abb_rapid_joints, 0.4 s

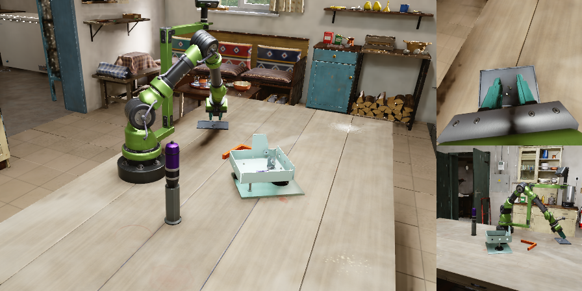R joints -49 43 36 105 25 10 105, 33 532 808, -29 57 -77, 89 46 1, 32. Camera 668 -895 1361, -36 84 -41, 91 41 4
MoveAbsJ [-48.9,43.5,35.9,105.4,24.9,10.2,104.5], vmax, fine, tool0;
g_MoveTo 32.0;

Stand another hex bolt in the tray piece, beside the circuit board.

MoveAbsJ [-48.7,43.8,36.0,105.4,24.9,9.9,104.3], vmax, fine, tool0;
g_MoveTo 18.0;
